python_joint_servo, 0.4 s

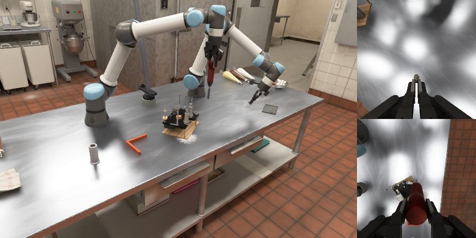R joints 42 28 47 74 90 -49, 478 126 402, 0 -2 -100, 100 1 0, 37. L joints -31 19 104 96 81 -7, 533 503 98, -31 -37 -88, -48 85 -19, 4. Camera 1461 -911 775, -68 56 -46, 62 79 4
right.servo_j([0.725, 0.482, 0.821, 1.299, 1.578, -0.856])
right.gripper.move(0.037)
left.servo_j([-0.543, 0.331, 1.810, 1.667, 1.410, -0.114])
left.gripper.move(0.004)

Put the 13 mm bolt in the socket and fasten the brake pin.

right.servo_j([0.725, 0.480, 0.845, 1.324, 1.577, -0.855])
right.gripper.move(0.000)
left.servo_j([-0.454, 0.336, 1.810, 1.479, 1.219, 0.094])
left.gripper.move(0.000)
